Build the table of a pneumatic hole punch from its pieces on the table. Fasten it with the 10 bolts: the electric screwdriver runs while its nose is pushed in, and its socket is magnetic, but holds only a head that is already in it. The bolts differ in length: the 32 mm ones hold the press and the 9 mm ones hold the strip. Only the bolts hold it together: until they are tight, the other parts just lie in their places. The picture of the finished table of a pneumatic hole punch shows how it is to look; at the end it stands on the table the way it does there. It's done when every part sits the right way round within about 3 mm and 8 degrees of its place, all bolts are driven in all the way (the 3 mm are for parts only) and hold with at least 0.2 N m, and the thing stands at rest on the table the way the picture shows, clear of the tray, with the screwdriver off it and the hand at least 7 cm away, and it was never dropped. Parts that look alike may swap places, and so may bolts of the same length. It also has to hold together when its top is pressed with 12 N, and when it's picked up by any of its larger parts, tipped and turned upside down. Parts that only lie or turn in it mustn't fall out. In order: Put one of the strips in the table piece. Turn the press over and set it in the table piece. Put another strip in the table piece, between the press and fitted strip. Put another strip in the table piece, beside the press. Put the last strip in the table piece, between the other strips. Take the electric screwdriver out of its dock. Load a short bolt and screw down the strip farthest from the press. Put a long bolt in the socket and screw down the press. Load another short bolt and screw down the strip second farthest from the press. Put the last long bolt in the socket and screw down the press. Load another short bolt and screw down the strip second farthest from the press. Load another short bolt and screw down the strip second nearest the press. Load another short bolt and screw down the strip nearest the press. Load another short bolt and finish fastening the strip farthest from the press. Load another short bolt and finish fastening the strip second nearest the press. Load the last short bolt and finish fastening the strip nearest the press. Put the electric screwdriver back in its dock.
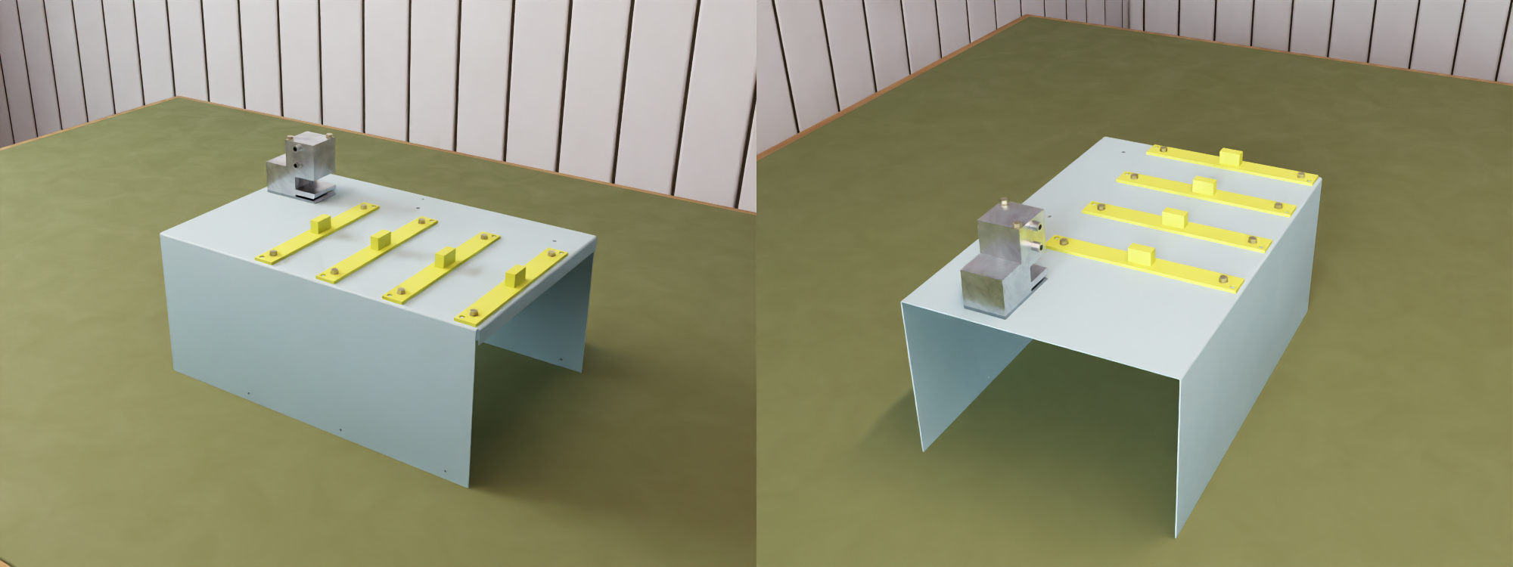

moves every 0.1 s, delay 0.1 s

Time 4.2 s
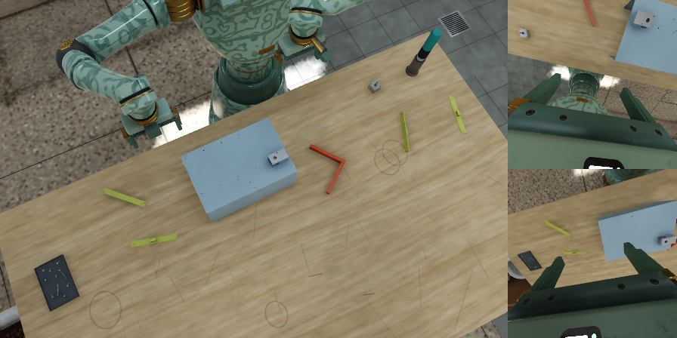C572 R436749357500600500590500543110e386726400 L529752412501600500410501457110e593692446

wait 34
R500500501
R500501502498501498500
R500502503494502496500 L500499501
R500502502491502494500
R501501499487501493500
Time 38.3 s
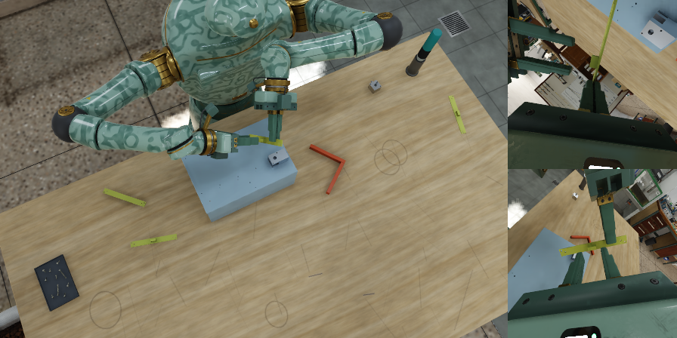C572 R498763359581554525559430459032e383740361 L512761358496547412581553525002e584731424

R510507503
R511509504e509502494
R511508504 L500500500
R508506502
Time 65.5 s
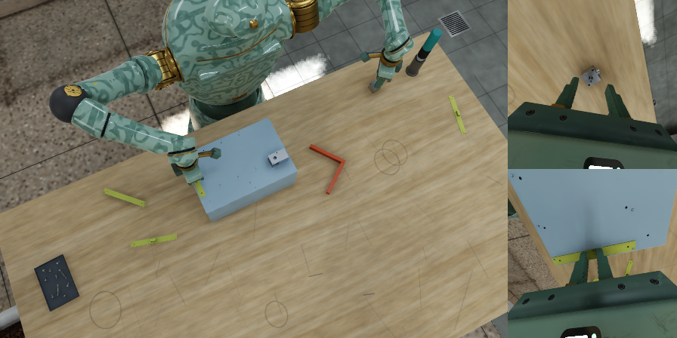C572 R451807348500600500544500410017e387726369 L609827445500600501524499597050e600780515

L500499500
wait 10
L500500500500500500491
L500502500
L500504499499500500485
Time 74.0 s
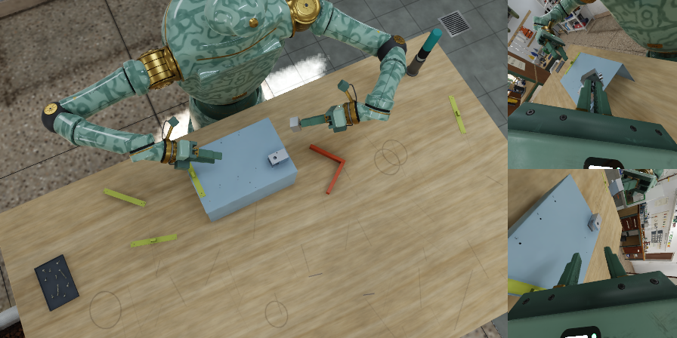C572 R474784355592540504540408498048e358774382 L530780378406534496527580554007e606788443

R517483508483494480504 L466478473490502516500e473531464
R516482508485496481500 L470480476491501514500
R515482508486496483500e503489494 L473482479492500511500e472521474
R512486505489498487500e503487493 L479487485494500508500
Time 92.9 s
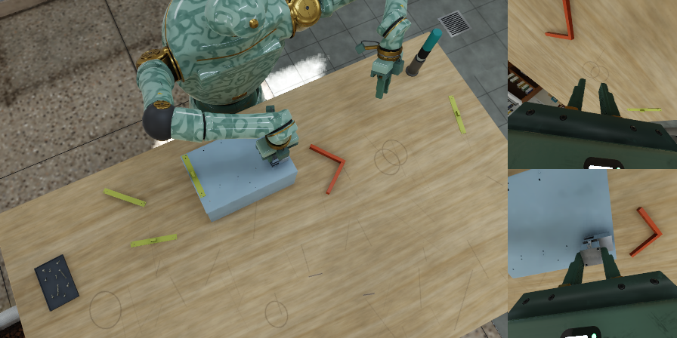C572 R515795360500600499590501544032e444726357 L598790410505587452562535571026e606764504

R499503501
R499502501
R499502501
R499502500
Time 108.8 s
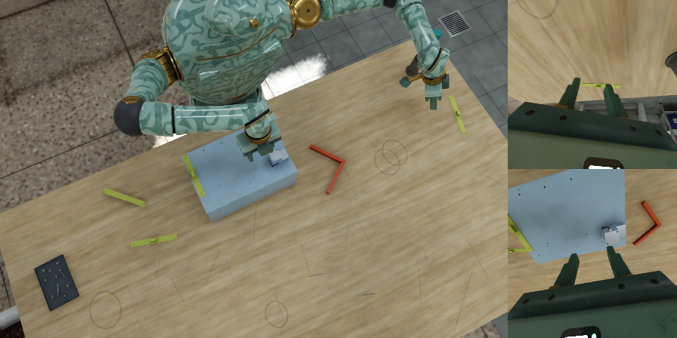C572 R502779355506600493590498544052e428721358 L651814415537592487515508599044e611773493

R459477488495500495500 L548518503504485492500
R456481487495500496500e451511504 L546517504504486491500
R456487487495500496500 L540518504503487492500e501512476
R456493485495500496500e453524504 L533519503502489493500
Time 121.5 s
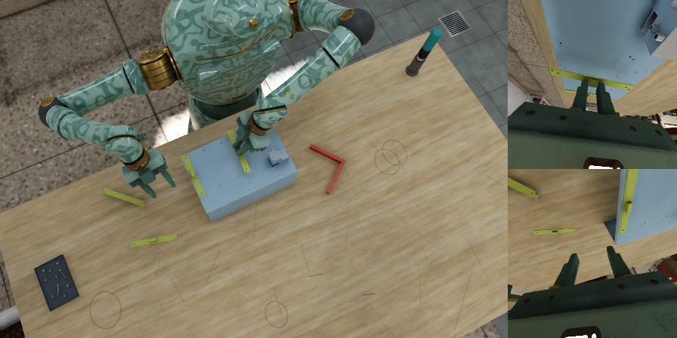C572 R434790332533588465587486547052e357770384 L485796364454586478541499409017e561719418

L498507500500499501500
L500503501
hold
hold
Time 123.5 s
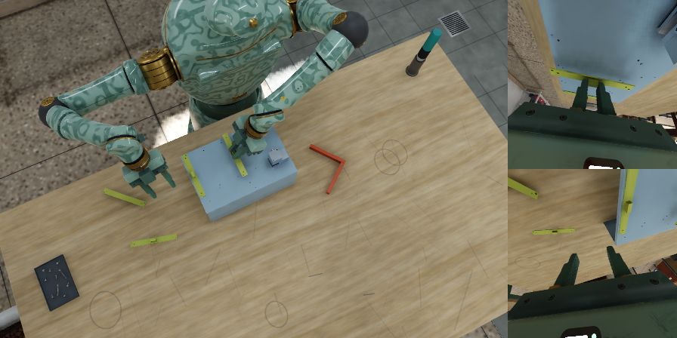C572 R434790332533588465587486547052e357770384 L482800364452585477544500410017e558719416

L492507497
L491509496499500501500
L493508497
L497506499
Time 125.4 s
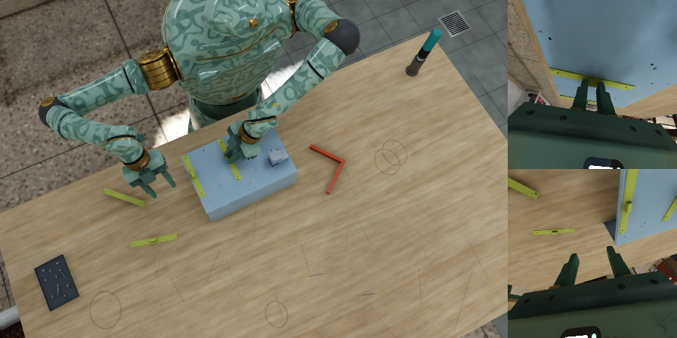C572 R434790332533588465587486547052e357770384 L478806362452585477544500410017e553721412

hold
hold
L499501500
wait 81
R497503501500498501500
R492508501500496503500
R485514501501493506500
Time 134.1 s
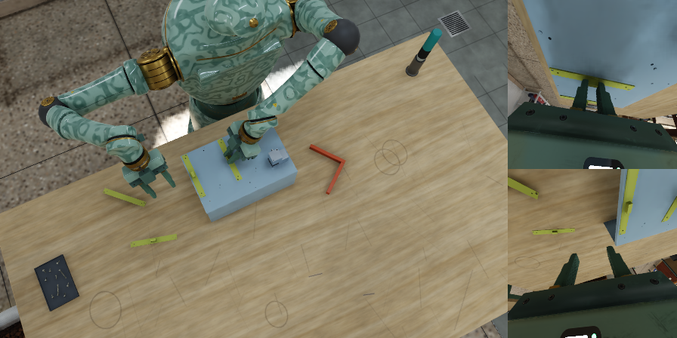C572 R433791332533588466586487549052e356771385 L478806362452585477544500410017e553721412

R480519502502489509500
R475525503504484512500
R470530503505482514503
R468533504505481515500
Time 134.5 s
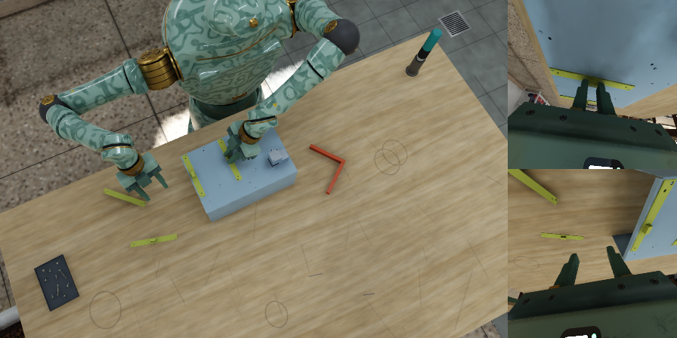C572 R425799333527593473579495562052e355773388 L478806362452585477544500410017e553721412

R468536506506480514500
R468535507506479513500
R467533506507480512500
R470532505507482511500
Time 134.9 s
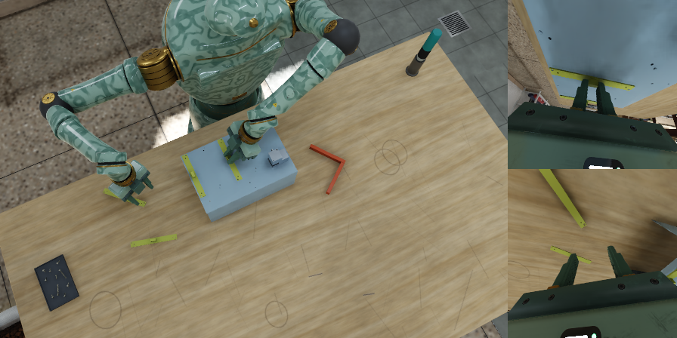C572 R412815335513598488556503583055e353776392 L478806362452585477544500410017e553721412

R475532504506484510500
R482526502505488507500e501504499
R489520499503493504500
R495514499501497502500
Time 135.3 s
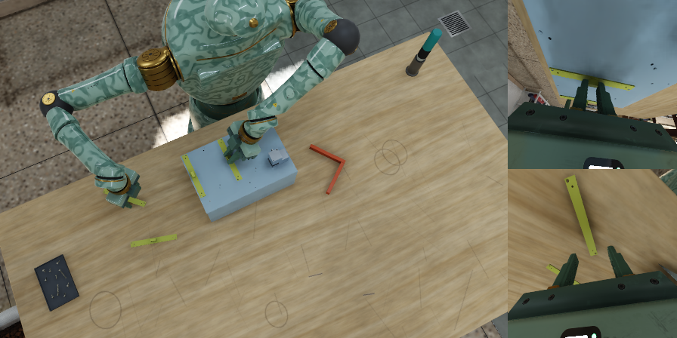C572 R401828337502600499535501594055e353777393 L478806362452585477544500410017e553721412

R499509500
hold
R500501500
hold
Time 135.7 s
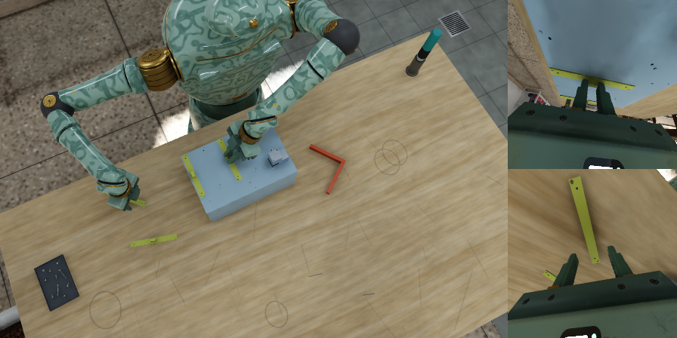C572 R399832336500600500532500595055e353777392 L478806362452585477544500410017e553722412

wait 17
R500500501500500500495
R500501501
R499503501500500500482
R498507501
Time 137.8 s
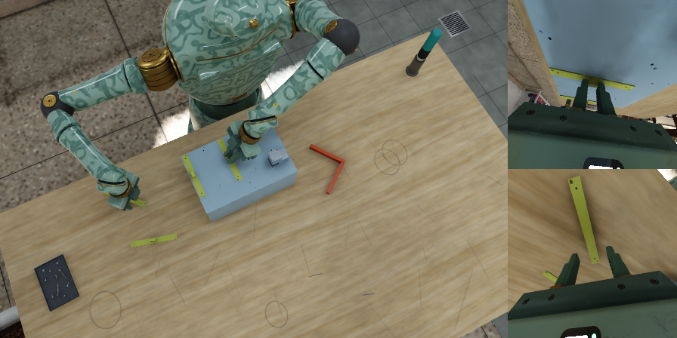C572 R400833337500600500532500595037e353777392 L478806362452585477544500410017e553722412

R498510501
R499510501
R499510500
R500509500
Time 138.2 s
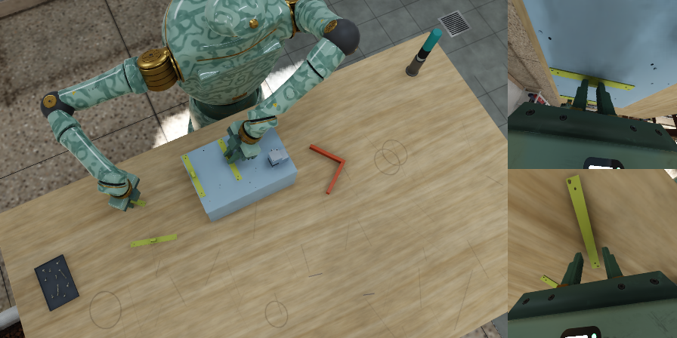C572 R399836337500600500532500595036e353777393 L478806362452585477544500410017e553721412

R500506500
R499504501
hold
R500501501
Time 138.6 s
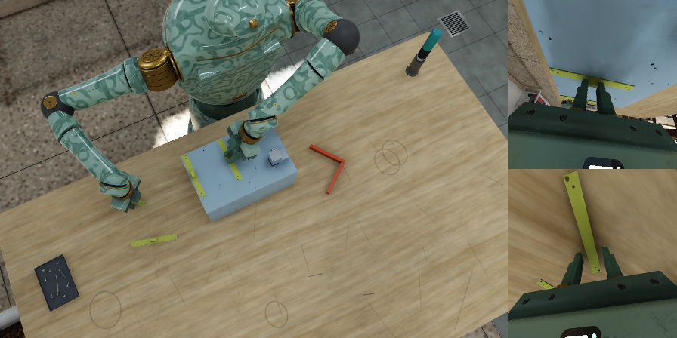C572 R399840337500600500532500595036e353777393 L478806362452585477544500410017e553721412

hold
R500500500500500500464
hold
hold
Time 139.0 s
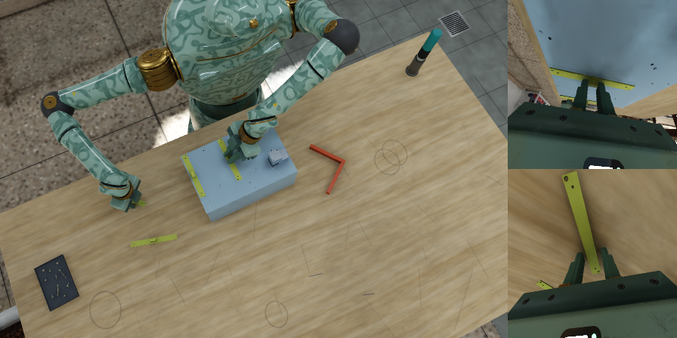C572 R399840337500600500532500595017e353777393 L478806362452585477544500410017e553722412

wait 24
L499501500500500500515
L499501500500500500506
L499501500500500500507
L500499500
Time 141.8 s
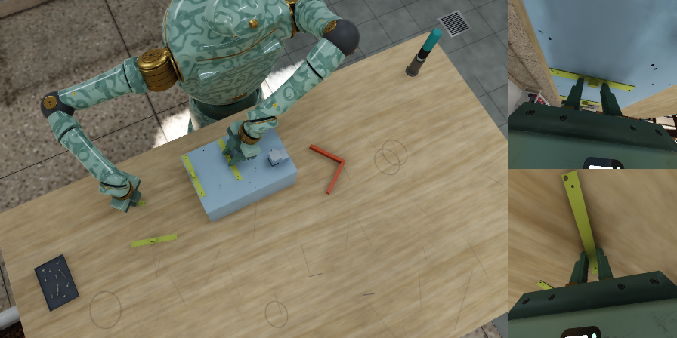C572 R399840337500600500532500595017e353777393 L478806362452585477544500410023e553722412

hold
R500497501 L500496500
R500494501 L500492500
R503487501500500499500 L501488499498502500500
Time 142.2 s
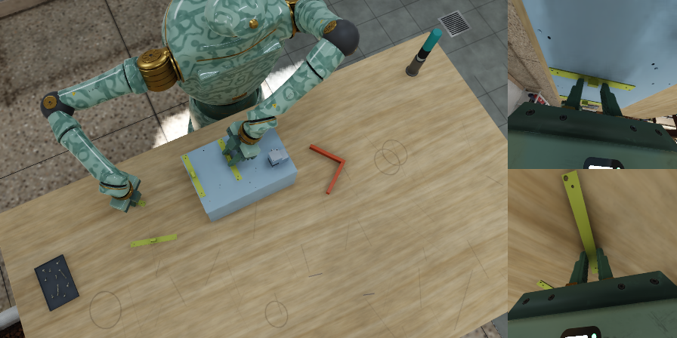C572 R399840337500600500532500595017e353777393 L478806362452585477544500410032e553722412

R506480501501501497500 L503486499496505500500
R512472500502503495500 L506486499493510500500
R517464499503504493500 L510486498490515500500
R524459499504504491500 L513488497487519500500
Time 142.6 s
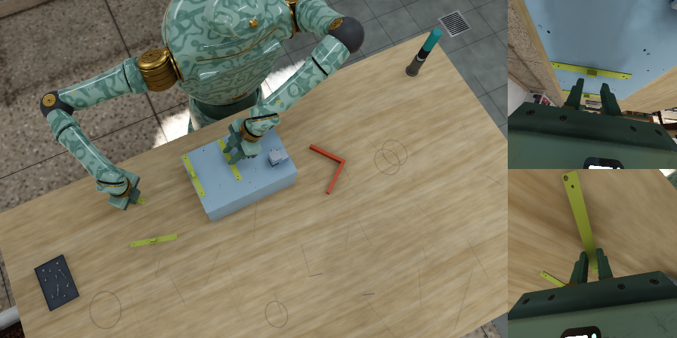C572 R403829337505600501535497594017e353776391 L480799361450583476534493406032e561723414

R529456499505505489500 L515491496484521500500e530516502
R531455498505505488500 L514492496483522499500
R531456498505506487500 L513492498482522499500
R532459499506506487500 L514493498482522499500
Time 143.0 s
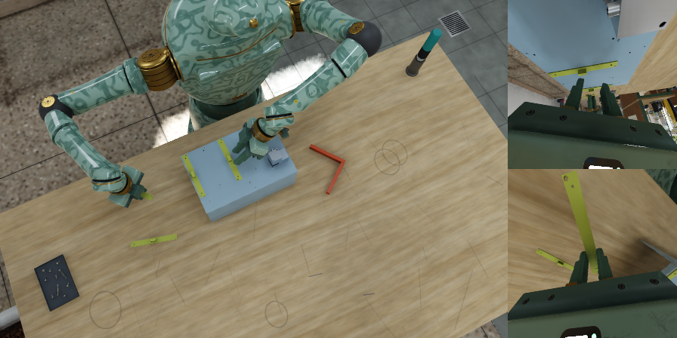C572 R413813336519598506540487591017e355772387 L485796359443578474507473404032e570728415

R533461500507506487500 L515492497481521500500
R534461501507506486500 L515492496481520500500
R536462501507507485500 L514492497480520499500
R540464500509507484500 L513491497479520498500
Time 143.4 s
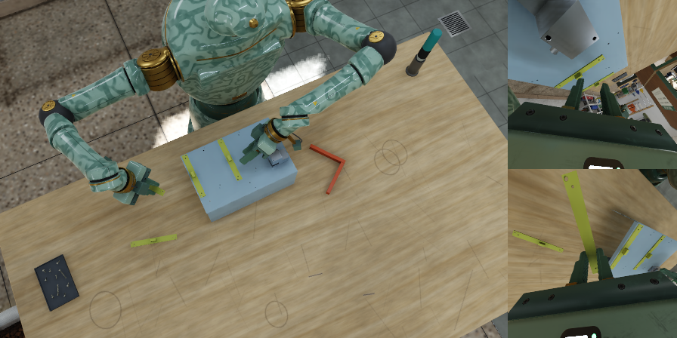C572 R427795336539591513544470585017e359767380 L491792358435571473477448418032e583740417

R542468500510507484500e510487486 L513491497479519499500
R538477500509506485500 L511492497482516499500
R531487501507505487500e506502491 L509493498486512499500
R526492500507504489500e506510491 L507495498489510499500
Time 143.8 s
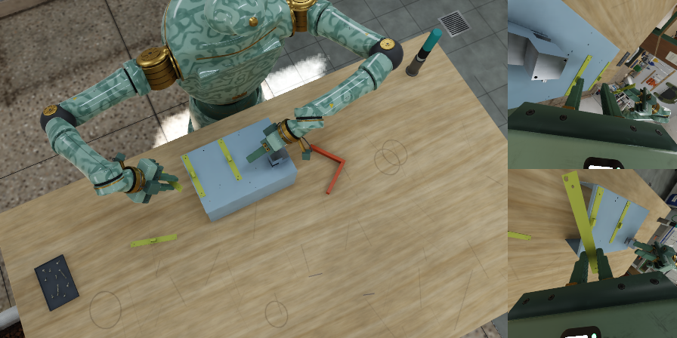C572 R444782336559578519543449575017e363763374 L497789356429564471457427447032e591751419

R526493499507504490500 L507496497489509500500
R535493499509505487500e508508489 L508493498485511499500
R546493500512506482500 L511492498480515499500e508520506
R553498498515506480500e515517483 L513493496477516499500
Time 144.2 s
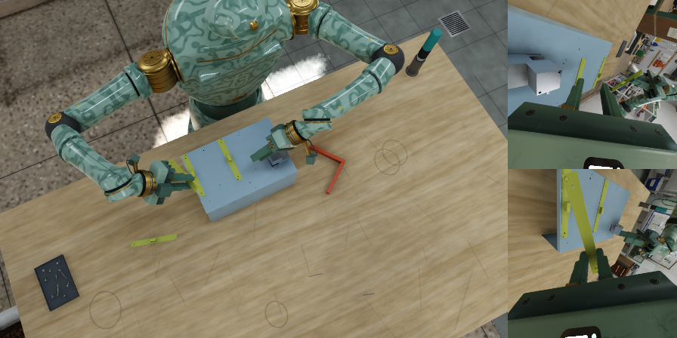C572 R457779335572565523537434566017e366766369 L500787355425559471449420469032e595759420

R554500498516506480500 L514492497476516498500
R552503500516505480500e520530483 L514493498476515498500
R551503500516504480500e523536484 L514491497476514499500
R549500500517504480500e528541484 L514491497475514499500
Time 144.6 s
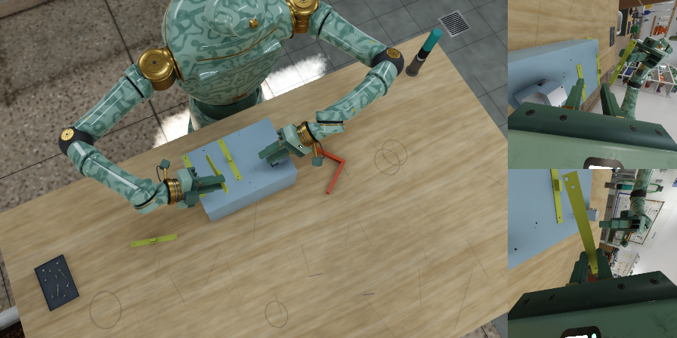C572 R480778335589535529519413545017e374774361 L506783354419551470444418511032e598769424

R549494499516503481500e533543485 L514492495475513498500
R548490499515502482500e539544487 L514491495475512498500
R546487501514501484500e545545491 L514491497474512498500
R539487501512501487500e542538495 L514491498473511498500
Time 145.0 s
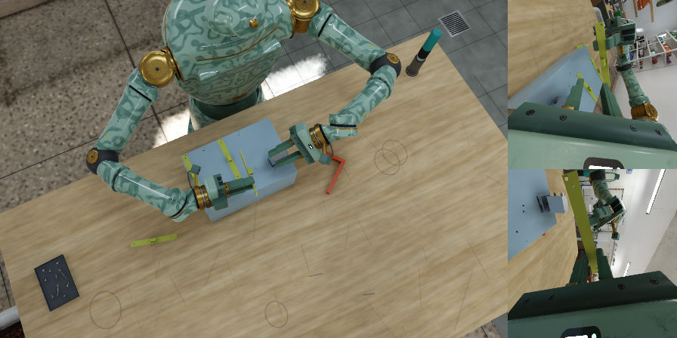C572 R503775334595498531492402519017e394797354 L513779352414540470450434555032e599781426

R531488502508501490500e536527498 L514490497473511498500
R521492502504500495500 L514491497474510498500
R512497502e515509499 L514491497473509498500
R506500502 L514492497473508499500
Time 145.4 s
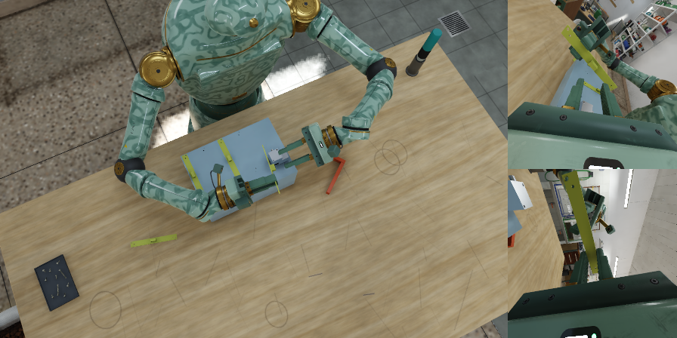C572 R515771334594484530481402509017e405805353 L520775350410531470459464584032e597788427

L513492496473508499500
L509492496475507498500
L505493496477505498500
L500495496483504499500
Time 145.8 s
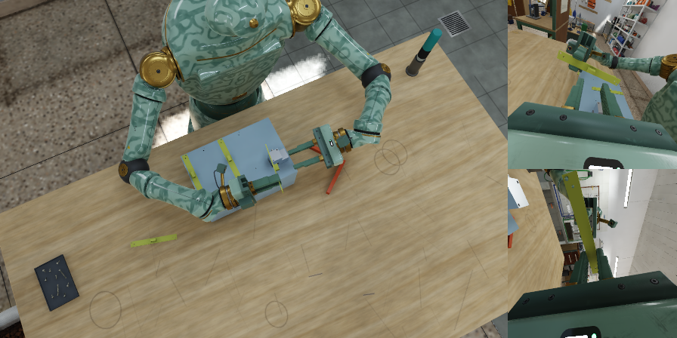C572 R516771335594484530481402509017e406805353 L525772348407521470469500595032e594795426

L495497497489503500500
L492498497494501500500
R499499501 L492499497
hold
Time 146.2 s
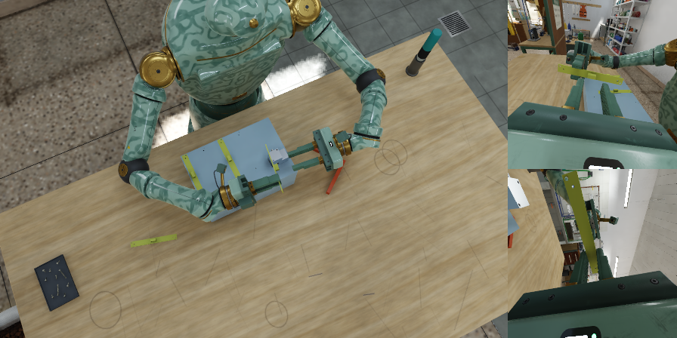C572 R516771335594484530481402509017e405805353 L523771347406517470472515595032e592797424

L498500500
hold
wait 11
L498500500
L495501499
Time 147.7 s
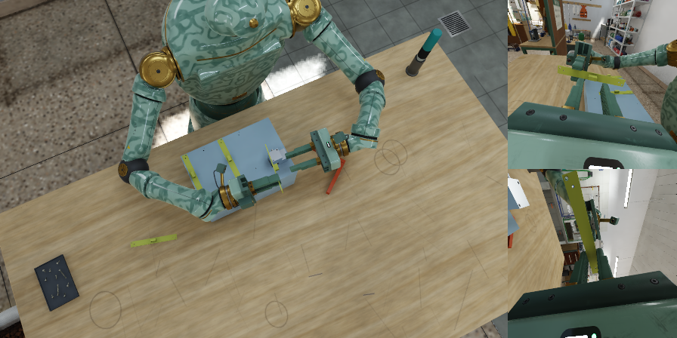C572 R516771335594484530481402509017e405805353 L522771346406517470472514595032e591797424

L490501498
L487501497
L486501496
L487501496
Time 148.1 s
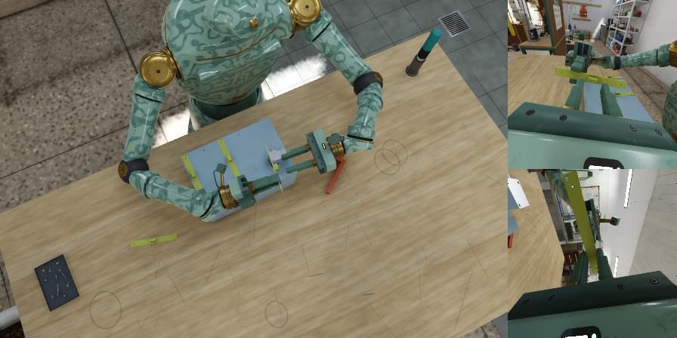C572 R516771335594484530481402509017e405805353 L518772345406517470472514595032e590797422

L490501498
L493500499
L496500500
L497500500
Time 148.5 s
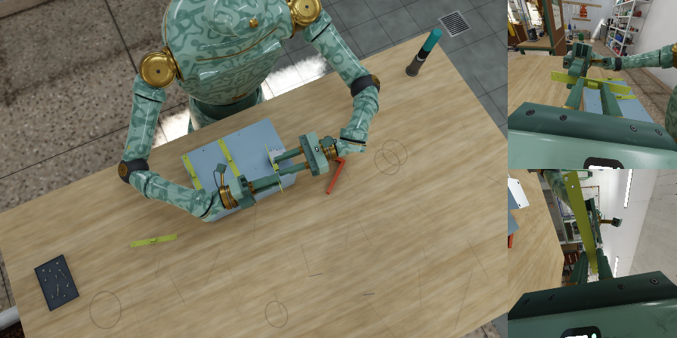C572 R516771335594484530481402509017e405805353 L514773344406517470472514595032e588798420

hold
hold
L499499501500500500468
hold
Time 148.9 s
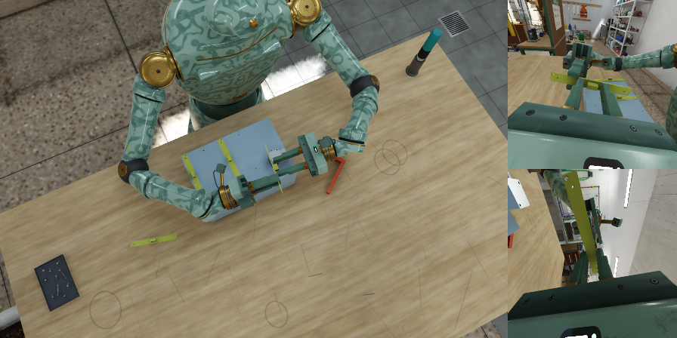C572 R516771335594484530481402509017e405805353 L513773344406517470472514595032e587798420

hold
hold
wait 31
R501499501500501500519
hold
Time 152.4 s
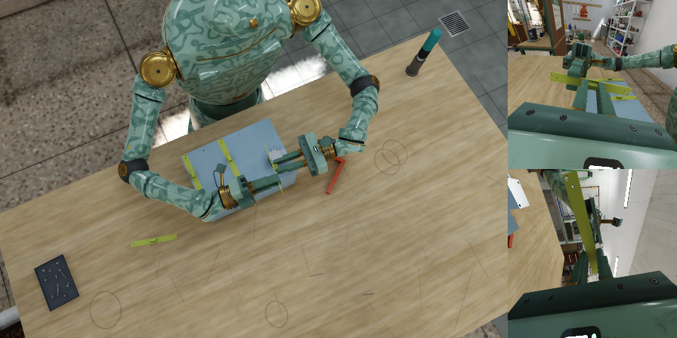C572 R516771335594484530481402509017e405805353 L513773344406517470472514595017e587798420

hold
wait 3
R499500500
R496500500
R492501499e498505504
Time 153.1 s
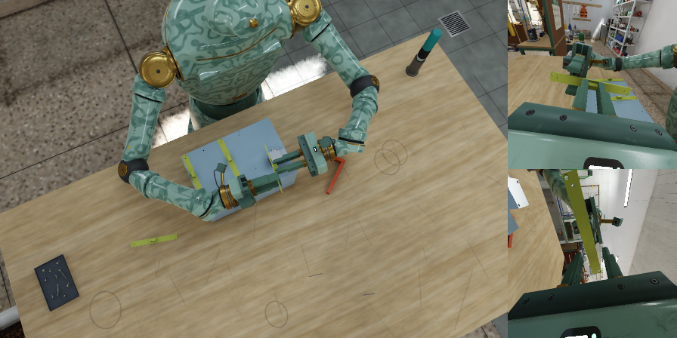C572 R516771335594484529481402509036e405805353 L513773344406517470472514595017e587798420

R485503496500499501500e495507506
R478506494499499504500e489505507
R469512491498500509500e483501507 L500500500
R463518488498500515500
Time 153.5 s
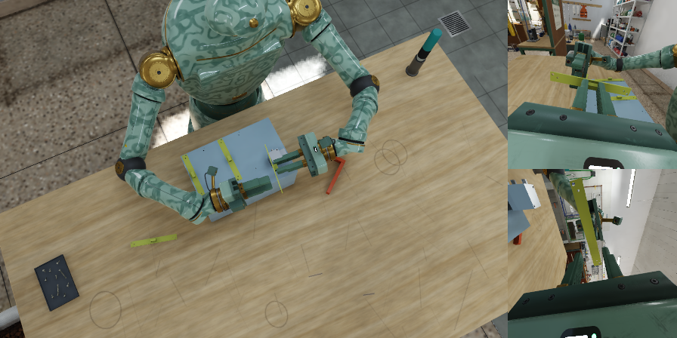C572 R508774332595489530485402510036e402807355 L513773344406517470472514595017e587798420

R460525486497500520500e470479502 L503500502
R458529485496500524504 L506500503
R456530485496500526500 L507501505501500497500
R453530485496501527503 L506502508503499493500
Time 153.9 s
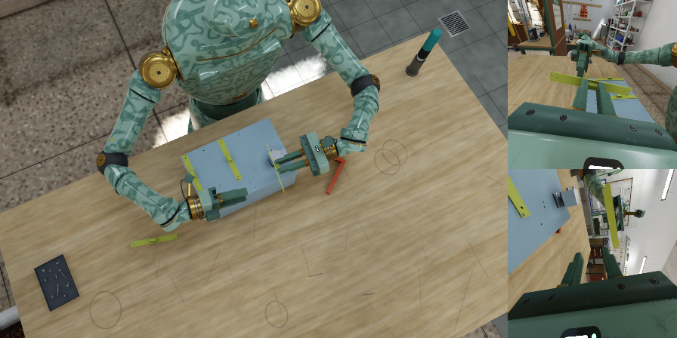C572 R491785326594519529516402514036e390800357 L515773344406517470472514595017e588798421

R453530486495501527500 L500506511506499488500
R453530485495501527505 L494510512509499484500
R452530484495502527500 L487514514511499480500
R451528484495503527500 L484515515513498477500
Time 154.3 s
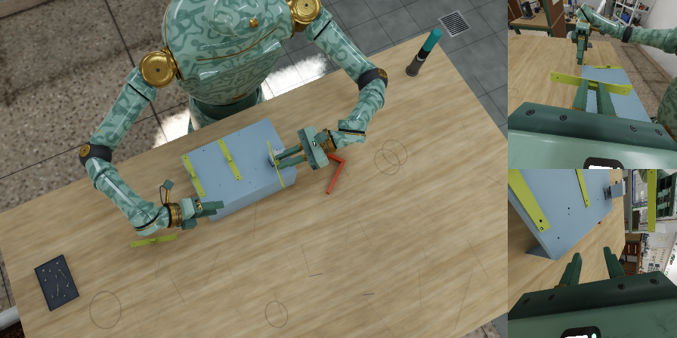C572 R468800319577559524556420520041e380787359 L513777349414543472473509596017e593787421

R450528485495503527500 L482516516513497476500
R448528485495503527503 L481516517512497475500
R448528485494503527500 L482515517512496475500
R449526485494503527500 L483514517512496476500
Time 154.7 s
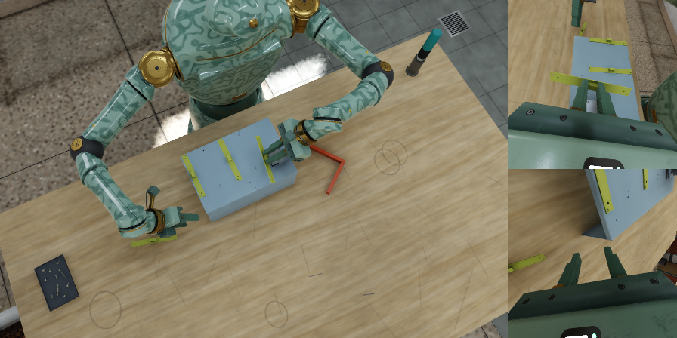C572 R449810313553583516580445521044e377782360 L506784355433571478470502596017e591774416

R451526486493503526500 L483514517511496476500
R453526487493504526500 L484513516510496476500
R456525489494503524500 L484511516510495475500
R462524491494503520500 L484510516510495476500
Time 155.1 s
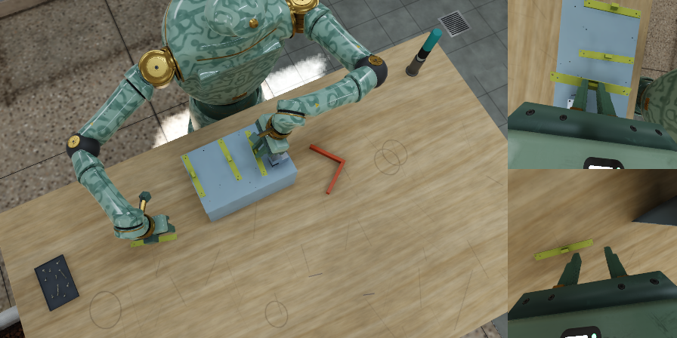C572 R428822307519598506596480520044e375780361 L499790362465593488464498593017e580756409

R471523493495502515500 L486512515508495478500
R482519496497501509500 L488515513507496481500
R492514498499500505500 L492516509505497487500
R498509500499500502500 L495514505503498492500
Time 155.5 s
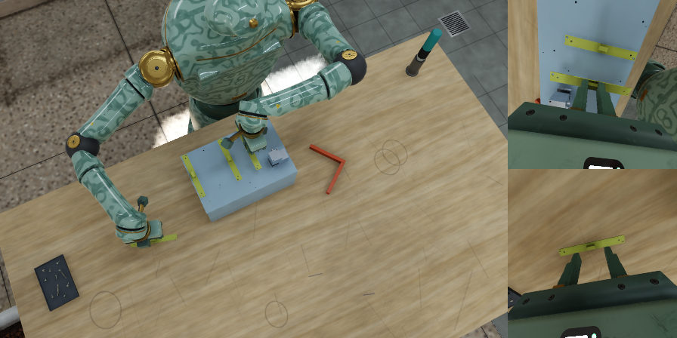C572 R417832304500600500598500518044e374782362 L493797368498600499456500590017e559741403

L498511503
L499508502
R500499500
hold
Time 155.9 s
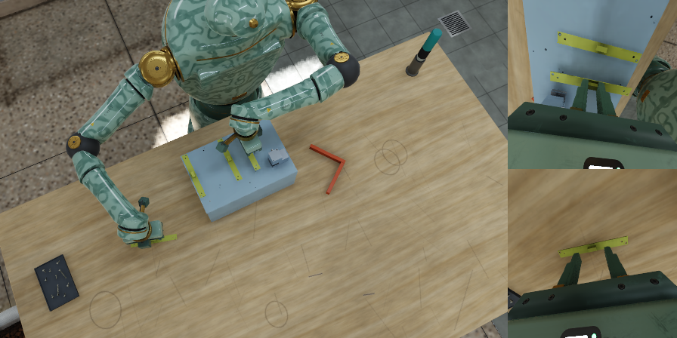C572 R417833304499600500598501518044e374782363 L493801369501600500456500590017e557742402

hold
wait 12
L500501501
L501502501
L500505502
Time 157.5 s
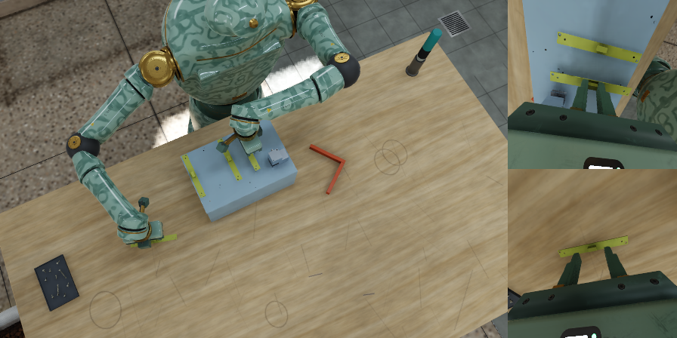C572 R417833304500600500598501518044e374782363 L493801369500600500456500590017e558742401

L499508502
L499509502
L499508501
L499507501
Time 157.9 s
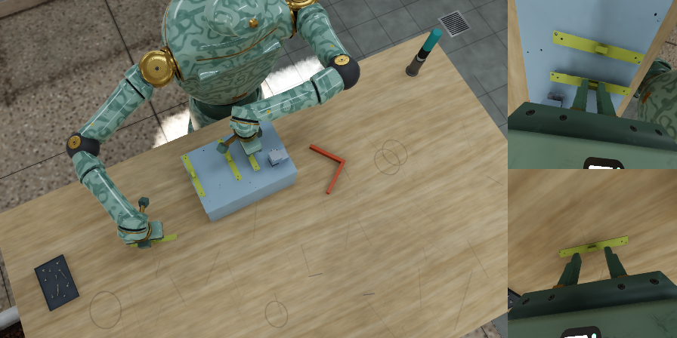C572 R417833304500600500598501518044e374782363 L493804369500600500456500590017e558744401

L499505501
L500503501
L501502501
hold
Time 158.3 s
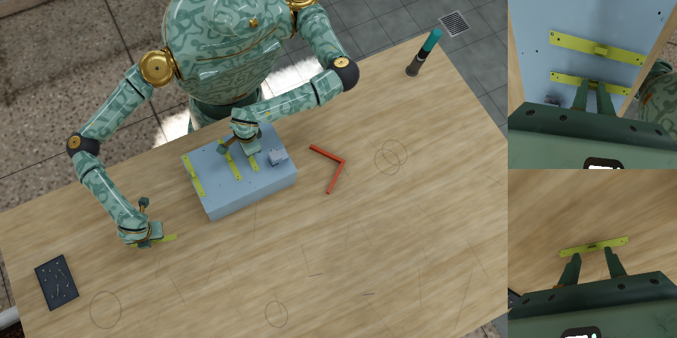C572 R417833304500600500598501518044e374782363 L492806369500600500456500590017e558745400

L501503500
L501503500500500499500
L502503501
hold
L502502501
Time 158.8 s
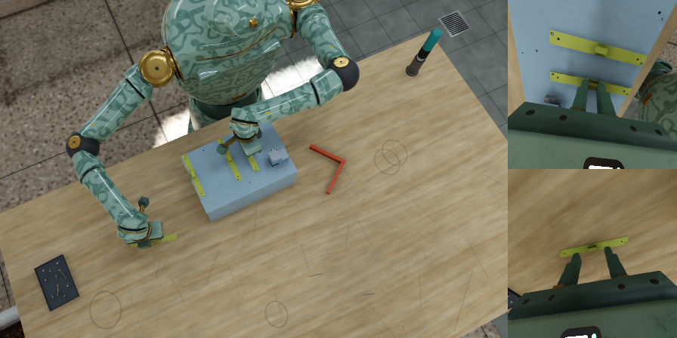C572 R417833304500600500598500518044e374782363 L493806369500600500456500590017e558745401

L501502501
L499502500
hold
L500502499
